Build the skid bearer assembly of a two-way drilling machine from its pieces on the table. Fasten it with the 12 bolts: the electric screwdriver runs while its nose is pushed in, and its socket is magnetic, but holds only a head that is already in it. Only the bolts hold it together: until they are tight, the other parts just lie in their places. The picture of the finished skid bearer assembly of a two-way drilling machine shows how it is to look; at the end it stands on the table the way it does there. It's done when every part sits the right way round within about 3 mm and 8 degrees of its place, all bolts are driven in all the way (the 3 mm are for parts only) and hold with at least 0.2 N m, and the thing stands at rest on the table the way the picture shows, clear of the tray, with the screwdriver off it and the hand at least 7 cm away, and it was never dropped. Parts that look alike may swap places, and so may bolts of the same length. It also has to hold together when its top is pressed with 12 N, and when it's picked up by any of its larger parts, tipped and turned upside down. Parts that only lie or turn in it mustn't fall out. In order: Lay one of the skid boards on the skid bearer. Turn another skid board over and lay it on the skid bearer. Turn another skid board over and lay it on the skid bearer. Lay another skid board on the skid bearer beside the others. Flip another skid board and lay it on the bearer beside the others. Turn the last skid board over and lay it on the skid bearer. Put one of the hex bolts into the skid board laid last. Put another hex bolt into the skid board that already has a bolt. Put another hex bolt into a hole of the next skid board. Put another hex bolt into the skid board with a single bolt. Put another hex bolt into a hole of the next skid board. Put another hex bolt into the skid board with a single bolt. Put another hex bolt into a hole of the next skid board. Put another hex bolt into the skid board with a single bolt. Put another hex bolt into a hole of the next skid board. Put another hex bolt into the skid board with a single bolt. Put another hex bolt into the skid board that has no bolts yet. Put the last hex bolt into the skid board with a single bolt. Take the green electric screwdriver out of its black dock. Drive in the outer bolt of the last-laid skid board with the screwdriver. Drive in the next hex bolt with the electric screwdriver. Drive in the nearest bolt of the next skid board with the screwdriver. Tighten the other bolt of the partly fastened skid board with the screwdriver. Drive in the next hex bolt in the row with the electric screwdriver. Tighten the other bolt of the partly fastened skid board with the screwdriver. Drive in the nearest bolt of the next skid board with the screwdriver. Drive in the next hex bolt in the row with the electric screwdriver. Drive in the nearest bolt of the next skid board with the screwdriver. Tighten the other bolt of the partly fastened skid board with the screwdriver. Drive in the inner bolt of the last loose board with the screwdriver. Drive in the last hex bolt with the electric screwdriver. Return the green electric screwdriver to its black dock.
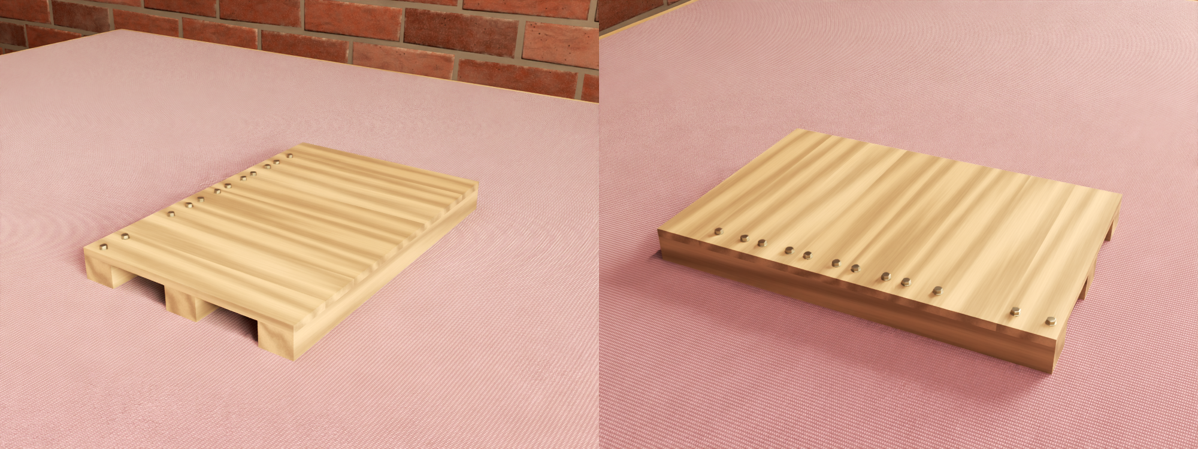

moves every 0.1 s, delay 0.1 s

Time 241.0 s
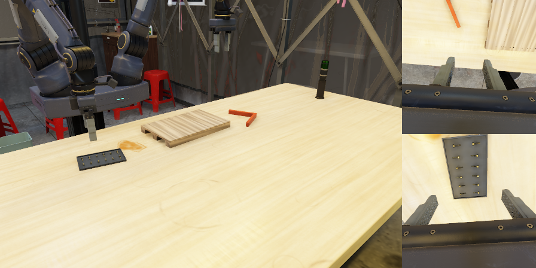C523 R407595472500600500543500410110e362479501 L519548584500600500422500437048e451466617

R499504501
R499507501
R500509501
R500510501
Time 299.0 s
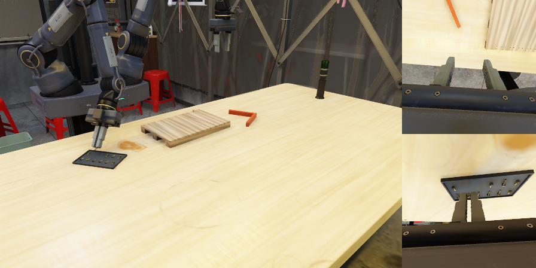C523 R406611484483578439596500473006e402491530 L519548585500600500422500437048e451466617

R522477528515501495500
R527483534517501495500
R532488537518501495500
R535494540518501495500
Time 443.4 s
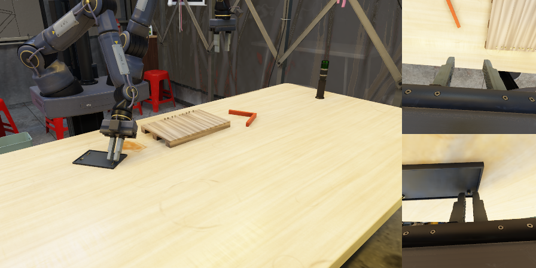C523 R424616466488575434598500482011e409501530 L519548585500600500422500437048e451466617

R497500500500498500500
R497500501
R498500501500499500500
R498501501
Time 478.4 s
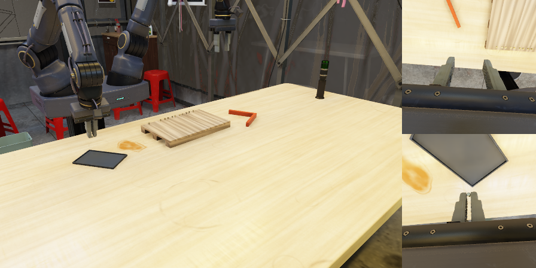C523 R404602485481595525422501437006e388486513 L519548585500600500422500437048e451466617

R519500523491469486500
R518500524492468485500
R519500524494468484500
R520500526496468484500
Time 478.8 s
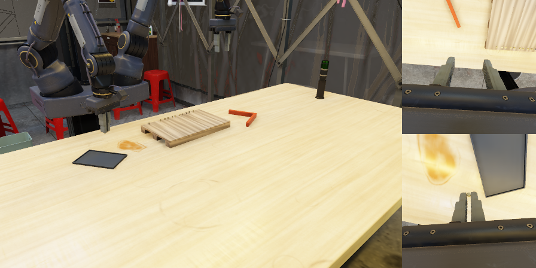C523 R413602495494600504460501408006e384478522 L519548585500600500422500437048e451466617

R519499527498469484500
R519499528500469483500
R519499529502469483500
R519499529504468484500
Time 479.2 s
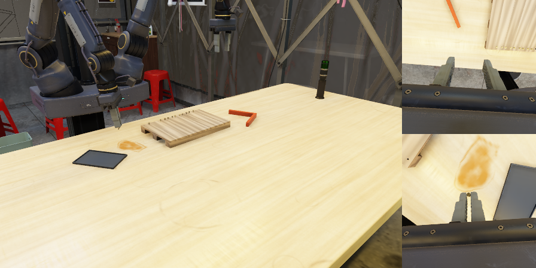C523 R422602506517599502506501400006e377475518 L519548585500600500422500437048e451466617

R518499530506468484500
R518499531508468484500
R517500531510469486500
R517502531511468487500
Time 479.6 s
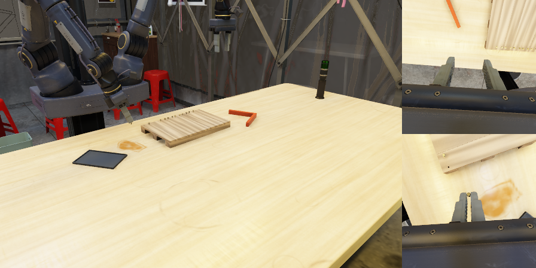C523 R430602519534592520550501413006e369482501 L519548585500600500422500437048e451466617

R514506527512472489500
R510510522511476491500
R505512515508483494500e503539476
R503512509506488496500
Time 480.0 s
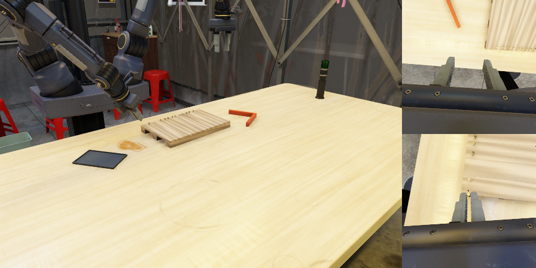C523 R437604530534581548581501441006e366500483 L519548584500600500422500437048e451466617

R501509504
R499506501
hold
hold
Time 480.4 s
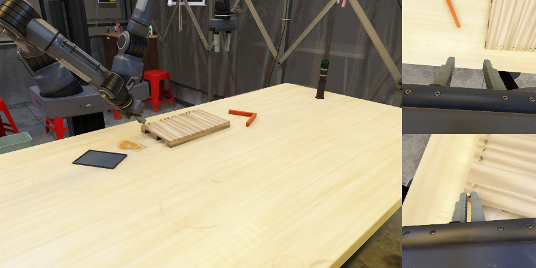C523 R438608532531577555587501450006e367509478 L519548584500600500422500437048e451466617

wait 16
R499500501
R500501501
R500502500
R500502500
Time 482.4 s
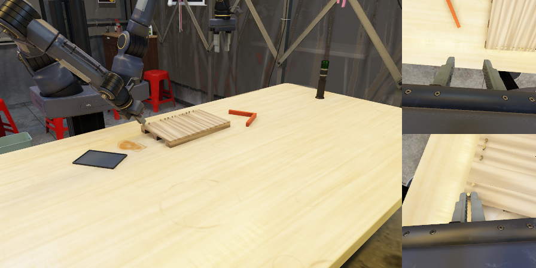C523 R438609532531577555587501450006e367509478 L519548585500600500422500437048e451466617

R500502500
R500502500
R499502501
R499502501500500501500
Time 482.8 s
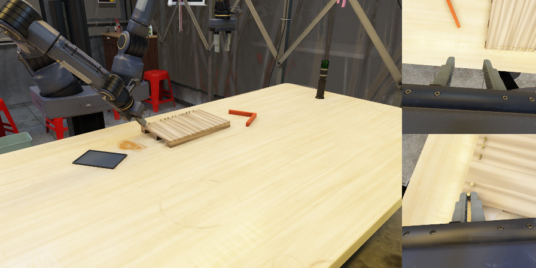C523 R438610532531577555587501450006e368510478 L519548585500600500422500437048e451466617

hold
R499501500
hold
R499500500
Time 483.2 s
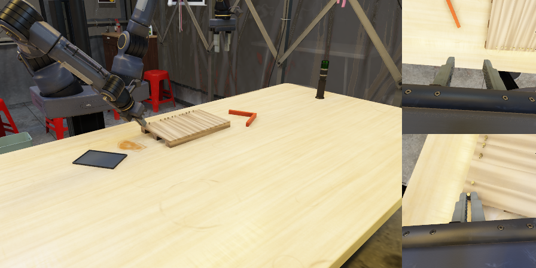C523 R438611532530578555587502450006e368510478 L519548585500600500422500437048e451466617

hold
hold
hold
hold
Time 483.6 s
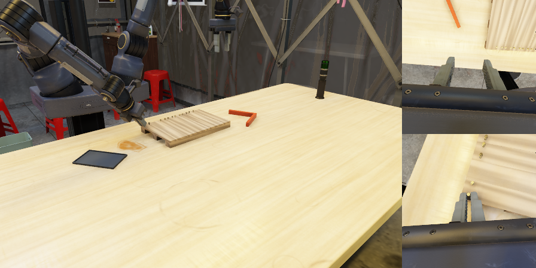C523 R438611532530578555587502450006e368510478 L519548585500600500422500437048e451466617

hold
hold
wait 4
R499500501
hold
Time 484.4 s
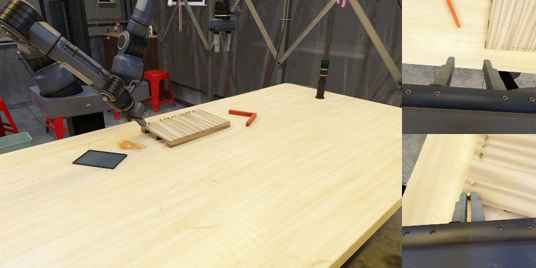C523 R438611532530578555587502450006e368510478 L519548585500600500422500437048e451466617

R499500500
hold
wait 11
R500498501
R500497501
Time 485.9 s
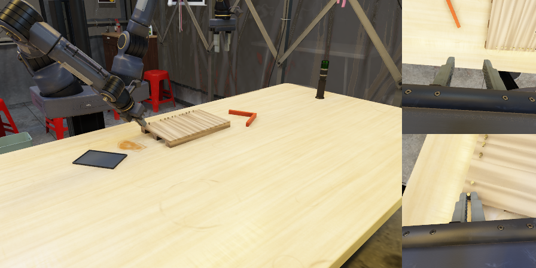C523 R438611532530578555587502450006e369511478 L519548585500600500422500437048e451466617

R500496502
hold
R500499503
R500500503
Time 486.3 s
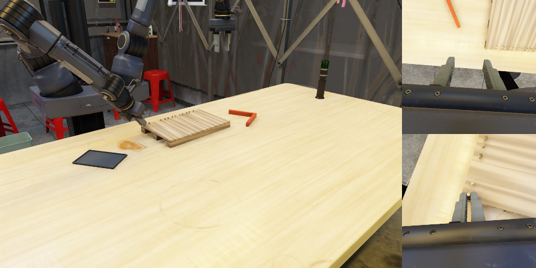C523 R438610532530578555586502450006e369510479 L519548584500600500422500437048e451466617

R500501503
R500502503
hold
hold
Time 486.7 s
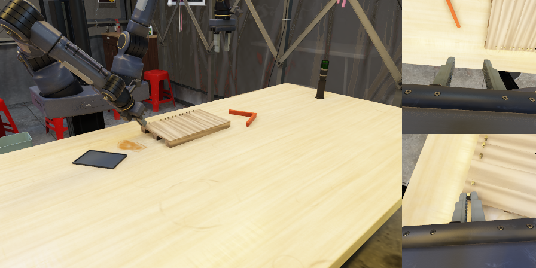C523 R438611533530578555586502450006e369510479 L519548584500600500422500437048e451466617

R500500501
hold
hold
hold
